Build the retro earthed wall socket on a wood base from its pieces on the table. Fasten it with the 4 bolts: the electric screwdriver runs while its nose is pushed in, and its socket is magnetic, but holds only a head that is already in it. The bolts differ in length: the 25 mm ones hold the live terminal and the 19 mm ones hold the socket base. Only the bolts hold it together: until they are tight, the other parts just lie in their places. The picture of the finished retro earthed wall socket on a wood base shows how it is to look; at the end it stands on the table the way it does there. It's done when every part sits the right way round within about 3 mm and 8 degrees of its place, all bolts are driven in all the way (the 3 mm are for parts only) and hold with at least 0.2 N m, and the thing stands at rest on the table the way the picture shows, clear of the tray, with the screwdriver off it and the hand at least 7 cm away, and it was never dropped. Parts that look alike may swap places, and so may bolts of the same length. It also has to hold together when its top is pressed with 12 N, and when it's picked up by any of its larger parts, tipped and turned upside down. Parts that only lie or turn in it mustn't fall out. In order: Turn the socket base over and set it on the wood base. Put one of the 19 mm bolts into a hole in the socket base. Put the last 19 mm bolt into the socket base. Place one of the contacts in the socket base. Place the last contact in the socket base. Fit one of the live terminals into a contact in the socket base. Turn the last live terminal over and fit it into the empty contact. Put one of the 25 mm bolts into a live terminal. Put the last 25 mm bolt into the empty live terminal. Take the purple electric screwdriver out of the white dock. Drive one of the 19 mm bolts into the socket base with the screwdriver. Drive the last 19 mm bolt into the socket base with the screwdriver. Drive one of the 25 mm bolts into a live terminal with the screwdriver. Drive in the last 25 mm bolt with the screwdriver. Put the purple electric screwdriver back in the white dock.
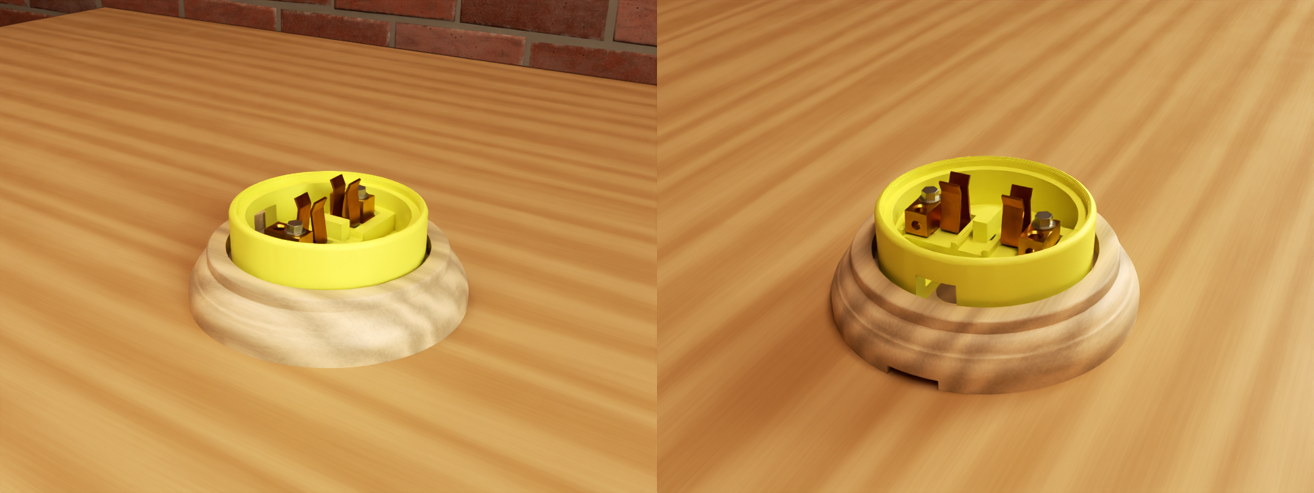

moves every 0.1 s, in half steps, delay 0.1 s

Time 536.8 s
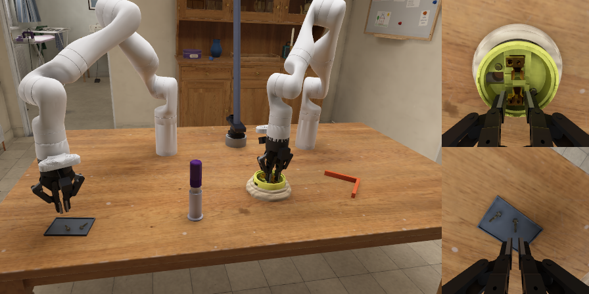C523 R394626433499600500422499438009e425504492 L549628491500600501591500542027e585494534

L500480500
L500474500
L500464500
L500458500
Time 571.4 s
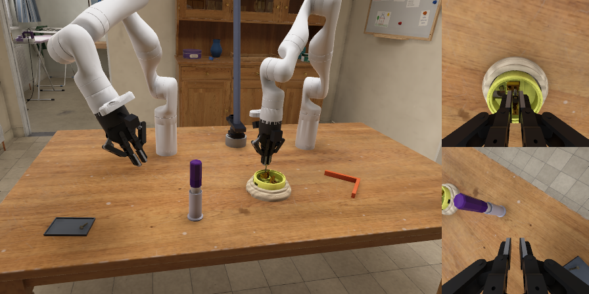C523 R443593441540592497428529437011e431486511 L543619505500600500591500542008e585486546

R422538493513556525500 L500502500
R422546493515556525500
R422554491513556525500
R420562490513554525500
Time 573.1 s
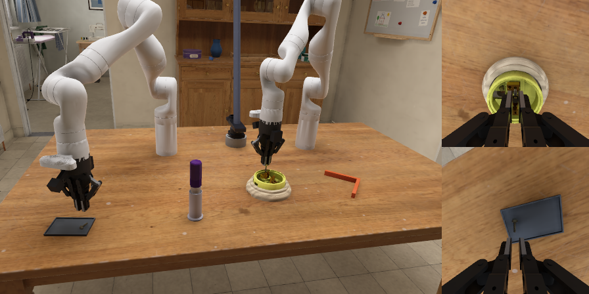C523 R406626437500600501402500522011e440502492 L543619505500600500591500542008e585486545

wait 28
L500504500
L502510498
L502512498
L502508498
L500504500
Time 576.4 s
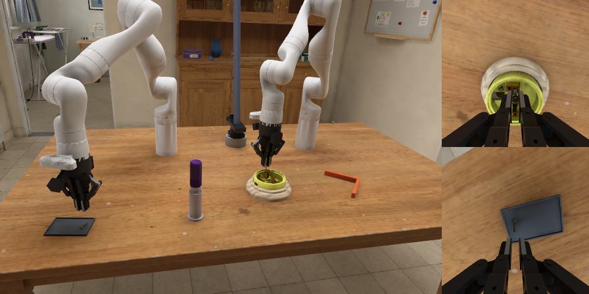C523 R406626437500600501402500522011e440502492 L544621504500600500591500542008e584487544

L500504500
hold
hold
L498500500
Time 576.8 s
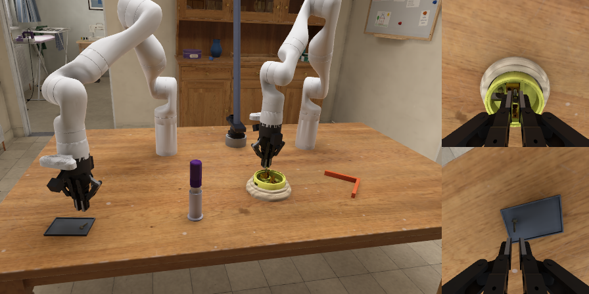C523 R406626437500600501402500522011e440502492 L544621504500600500591500542008e584487544

L498502500
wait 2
L500502502
L500504502
hold
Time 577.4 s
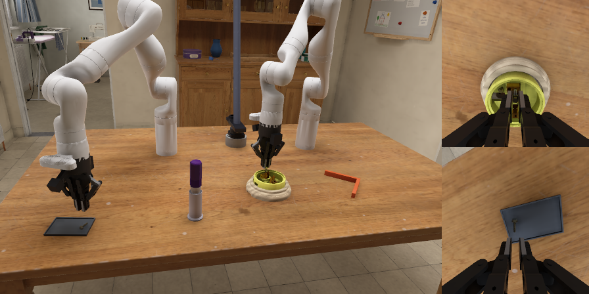C523 R406626437500600501402500522011e440502492 L543621504500600500591500542008e584487544

L500506502
hold
L500508500
hold
L500508500500500500500
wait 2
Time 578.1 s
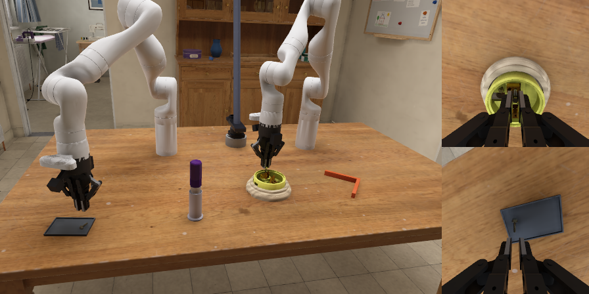C523 R406626437500600501402500522011e440502492 L543621504500600500591500542008e584487544

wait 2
L502506502
L502504502
L502502502
L500498502
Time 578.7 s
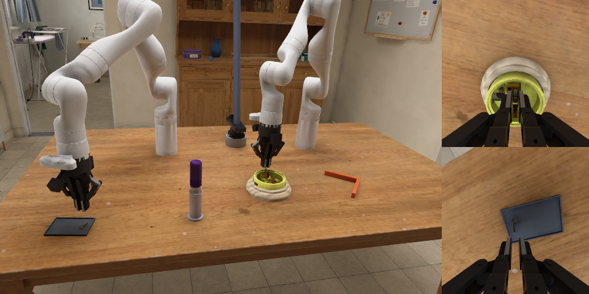C523 R406626437500600501402500522011e440502492 L543621504500600499591500542008e584487544

L500498502
hold
L500500500
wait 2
L500502500
hold
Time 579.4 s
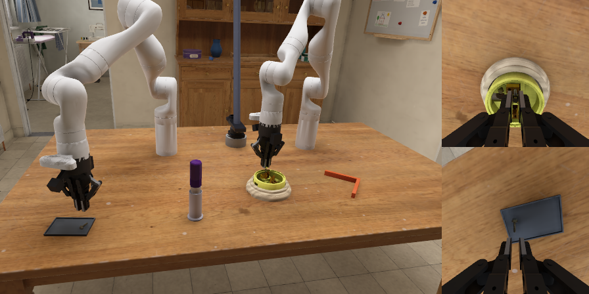C523 R406626437500600501402500522011e440502492 L543621505500600500591500542008e584487544

hold
L500502500
hold
hold
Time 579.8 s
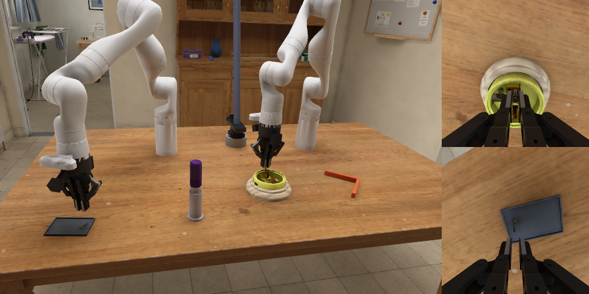C523 R406626437500600501402500522011e440502492 L543622505500600500591500542008e584487544

L500502500
L500504500
hold
L500504500
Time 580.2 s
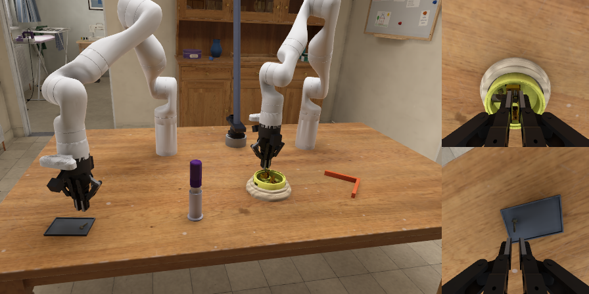C523 R406626437500600501402500522011e440502492 L543622505500600500591500542008e583487544

L500502500
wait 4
L500500500
L500504502
L500506502
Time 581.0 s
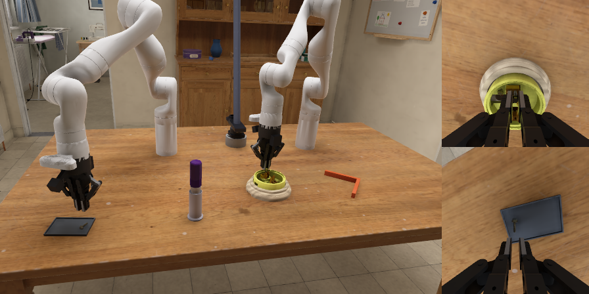C523 R406626437500600501402500522011e440502492 L543623505500600500591500542008e583487544

L498508502
hold
L498504500
L500502500
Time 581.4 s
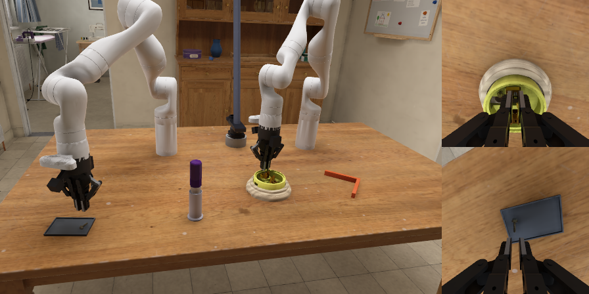C523 R406626437500600501402500522011e440502492 L543624505500600500591500542008e583488543

hold
L502502500
hold
L500502498
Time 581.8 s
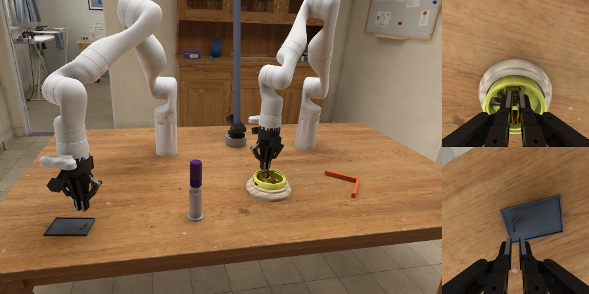C523 R406626437500600501402500522011e440502492 L543625505500600500591500542008e583488543

hold
hold
L500504500
hold
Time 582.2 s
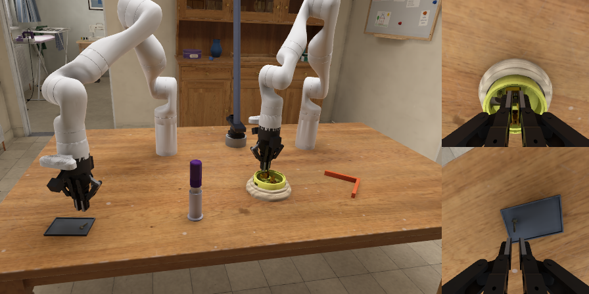C523 R406626437500600501402500522011e440502492 L543625505500600500591500542008e583488543

hold
L500506500
L500510500
L500512500
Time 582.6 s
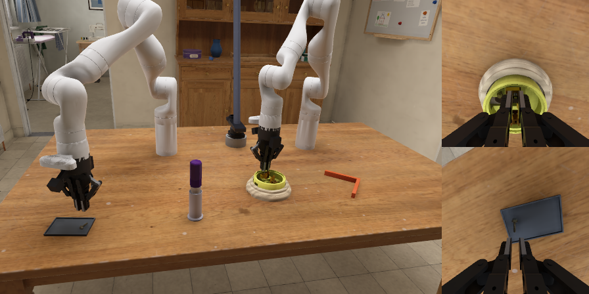C523 R406626437500600501402500522011e440502492 L543625505500600500591500542008e583488543

hold
hold
hold
L502500500
hold
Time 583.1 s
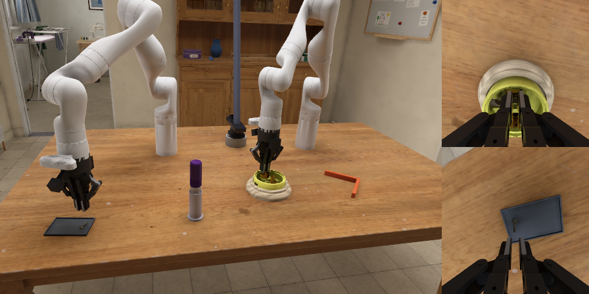C523 R406626437500600501402500522011e440502492 L543626505500600500591501542008e582489542

L502500500500500498514
L502500500500500498505
hold
hold
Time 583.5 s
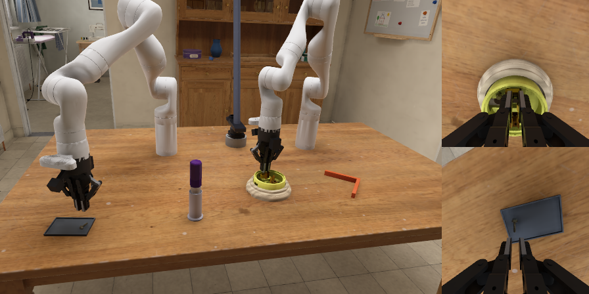C523 R406626437500600501402500522011e440502492 L543626505500600500591500542023e582489542

L498496500
L498484500
L496470499
L498458500
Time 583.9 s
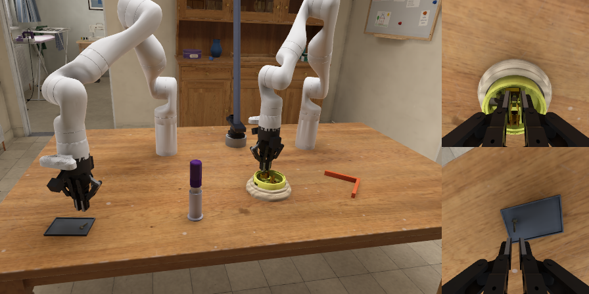C523 R406626437500600501402500522011e440502492 L543622505500600500591500542013e583487544

L500456500
L500462500
L500476500
hold
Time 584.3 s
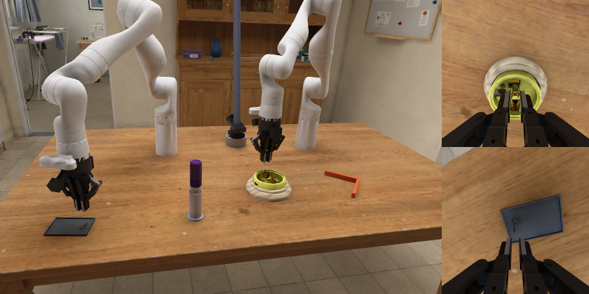C523 R406626437500600501402500522011e440502492 L543615505500600500591500542013e585484547

L500498498
hold
L500500500
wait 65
R500510500
R502524500
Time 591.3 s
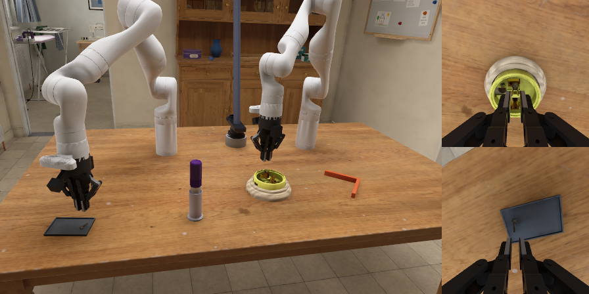C523 R406626436500600500402500522011e440502492 L543615505500600500591500542013e585484547

R502540502
R502544500
R500540500
R502530498
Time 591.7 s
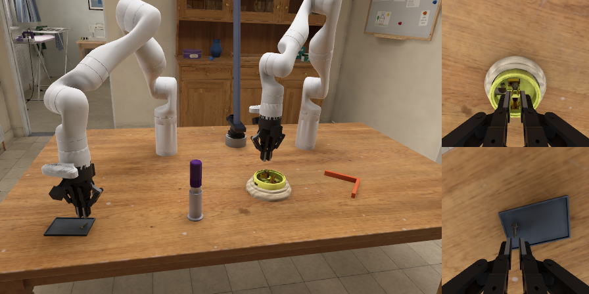C523 R407635437500600501402500522011e439506488 L543615505500600500591500542013e585484547

R500518498
R500516500
R498512502
R494506501
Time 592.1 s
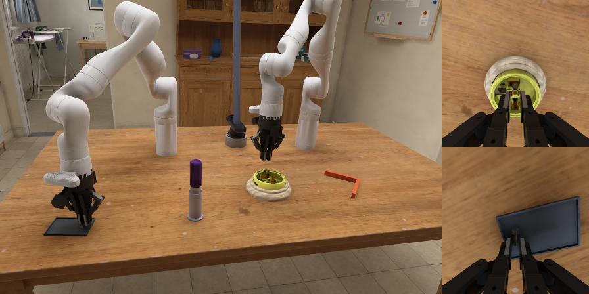C523 R407638437500600501402500522011e439508487 L543615505500600500591500542013e585484547

R492502500
R489504502
R489506502
R496504501
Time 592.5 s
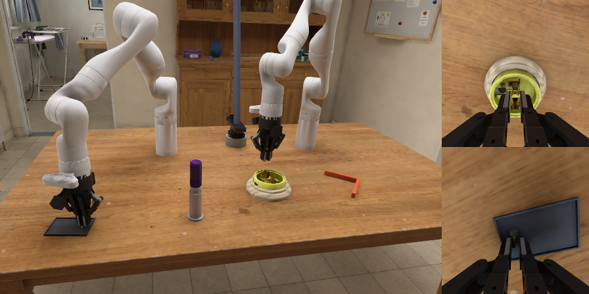C523 R405639437500600501402500522011e438508487 L543615505500600500591500542013e585484547

R500502500
R500502500
R500502500500500500497
hold
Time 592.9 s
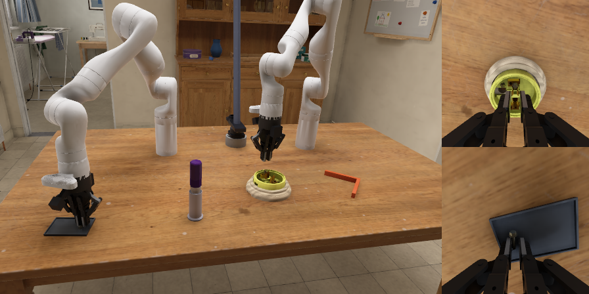C523 R405639437500600500402500522011e438508487 L543615505500600500591500542013e585484547

hold
hold
R502502500500500500504
hold
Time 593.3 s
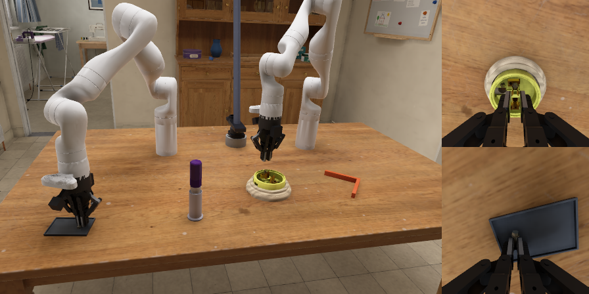C523 R405639437500600500402500522005e438508487 L543615505500600500591500542013e585484547

hold
R500496500500500500497
R500502500
hold
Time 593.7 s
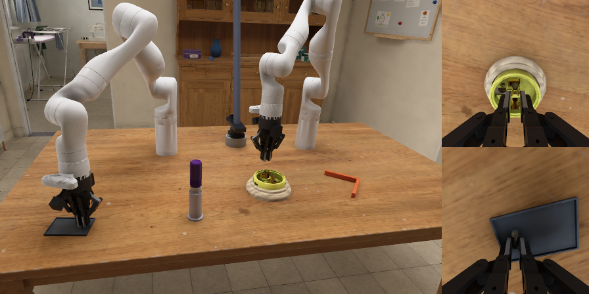C523 R405639437500600500402499522005e438508487 L543615505500600500591500542013e585484547

hold
R500502502500500500504
hold
hold
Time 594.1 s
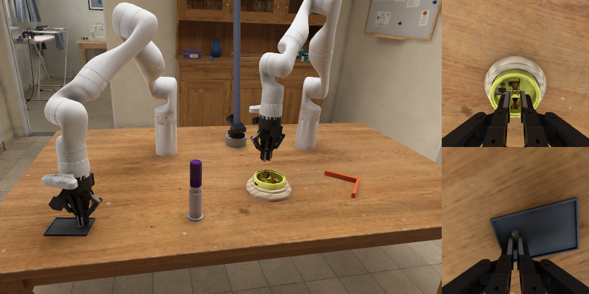C523 R405639437500600500402500522005e438508487 L543615505500600500591500542013e585484547

hold
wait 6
R498502500500500500495
R498502500500500500495
R498502500500500500495
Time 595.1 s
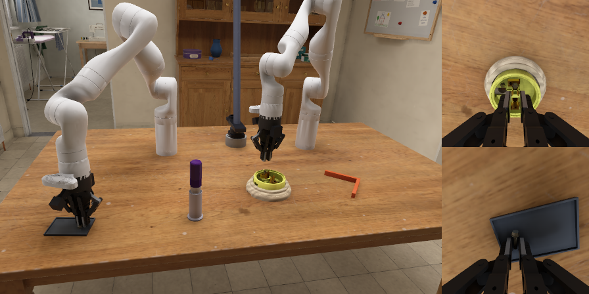C523 R405639437500600500402500522009e438508487 L543615505500600500591500542013e585484547

hold
R502496500
hold
R502502498
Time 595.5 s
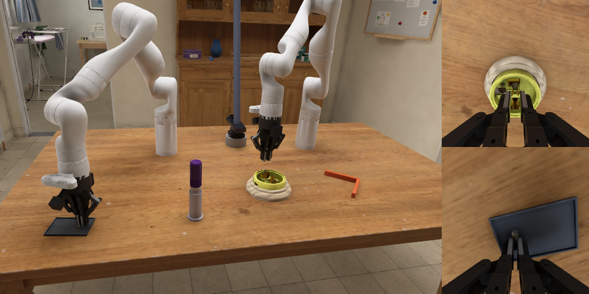C523 R405639437500600500402500522004e438508487 L543615505500600500591500542013e585484547

hold
hold
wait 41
R500494500
R498484500
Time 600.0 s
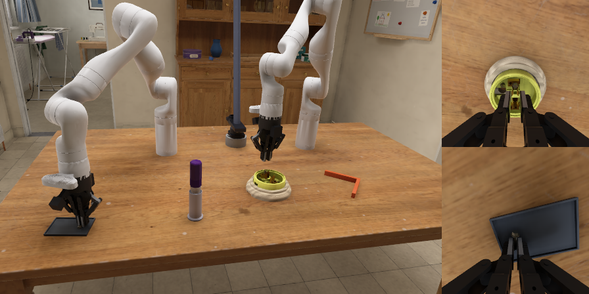C523 R405639437500600501402500522004e438508487 L543615505500600500591500542013e585484547

R496466499
R498452500
R500452500
R502464500
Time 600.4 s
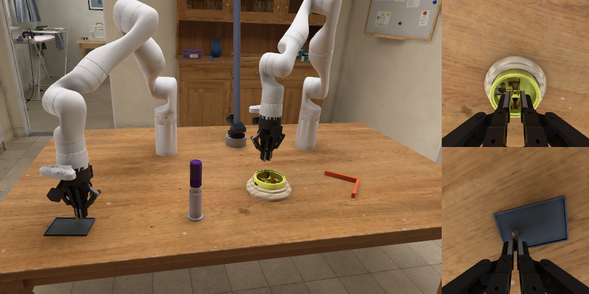C523 R405631437500600500402500522004e438504490 L543615505500600500591500542013e585484547

R498480500
R500492500
hold
hold
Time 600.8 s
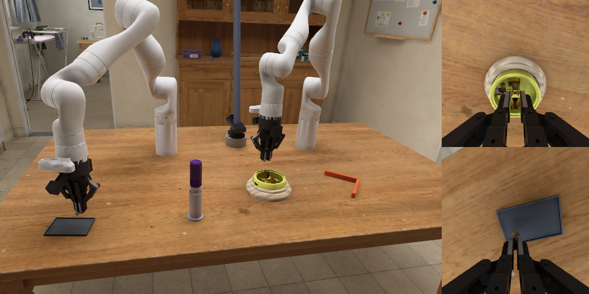C523 R405628437500600500402500522004e439502491 L543615505500600500591500542013e585484547

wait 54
R500498500 L500500500500498500500
R509488504500496500500 L502498498504490501500
R521476506500492500500 L504496499508478500504
R538454512500486498500 L509492496515462499500
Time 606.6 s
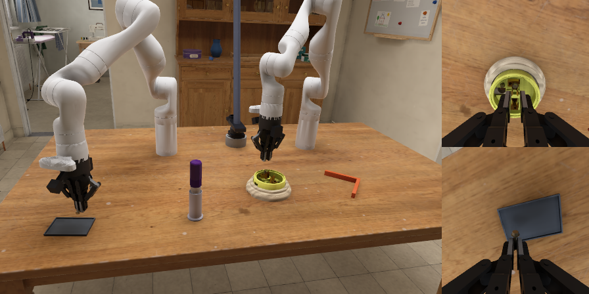C523 R407626438500600500402500519004e440500493 L544614505500600503587498549014e586485546

R549440520500480498500 L507490497518446500500
R560428526498474498500 L511488494523434498497
R569430532501468496500 L513488496525430497500e499518473
R575434533501466496500 L516486493527428497500
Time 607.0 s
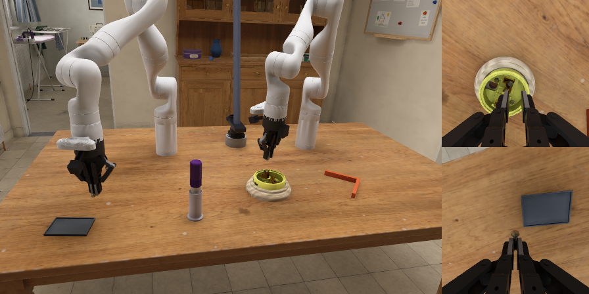C523 R419612443502600500400502501004e444490504 L546612504497598517557487581014e586488542

R577438532498464498500e529458559 L511488494529428498500
R582446537501464496500 L511488494529426496500
R584448537501464496500 L509488496529428496500
R588450538501462496500 L511488496530428494500
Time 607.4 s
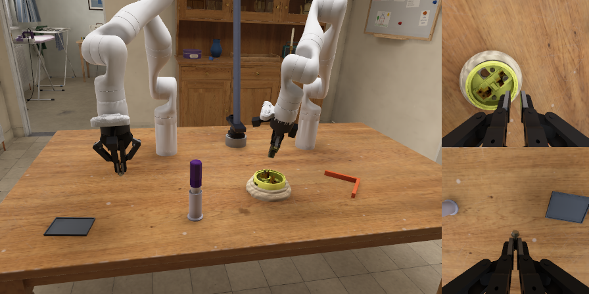C523 R438598452505600500404505471004e449481517 L548608503485593535502465594014e588492536

R595452537499460496500 L513488495532430494505
R591456536501460496500 L511486494534430495500e513520474
R592460539501460496500 L511484494534430493500
R594464539501460496500 L509486496536432493500
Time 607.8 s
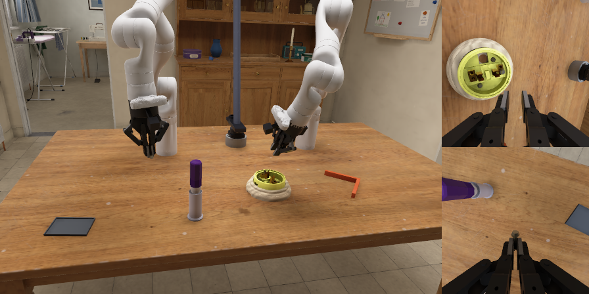C523 R455590459507600501415506448004e452476528 L549605502471585544461448576019e591496531

R598466542501460496500 L511486494538432493500
R598474542501458496500 L513488495540432494500
R599480544499458494500 L511486494540434494500
R600486542499458494500 L512484492540436496503
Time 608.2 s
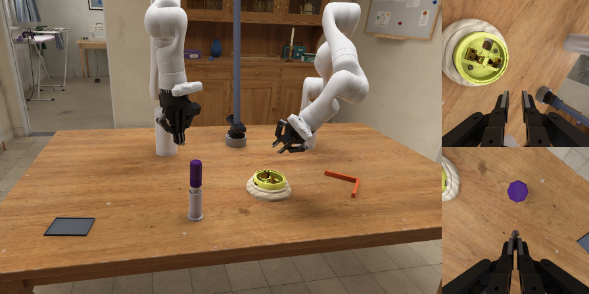C523 R478584469510599503438509422004e455473535 L552601500450573547428435525019e597499527

R600490542501456496500 L514484493542436496503
R600492542501456496500 L512486492545436497503
R600496542499458494500 L512484492547438497503
R602502543499458494500 L510486492547438499497
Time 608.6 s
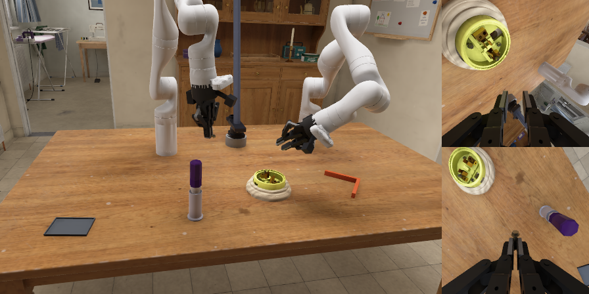C523 R497583477511599506462510408004e458473537 L554599498434561543426437475022e604500525

R602508543499458496500e533506496 L510484492547440501500
R600518542499458496500 L512484492548440504500
R596526540501458496500 L512482492550442506500e526500501
R585536535501462496500 L512482490552442506500
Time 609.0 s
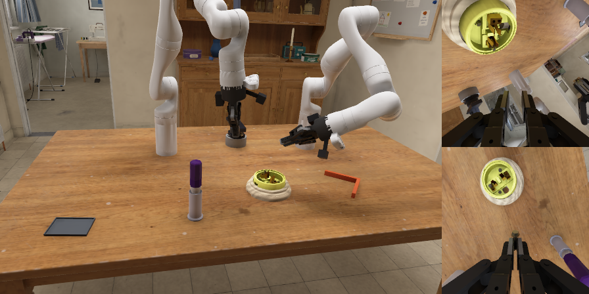C523 R517586485511599509492510401004e465475535 L557595496417547529449454427018e610500525

R573544531499468496500 L512482490553444509500
R553540523499478496500 L514484491553444513500
R534526515501486496500 L512484490552446515504
R515512505500494498500 L494490489550450516500
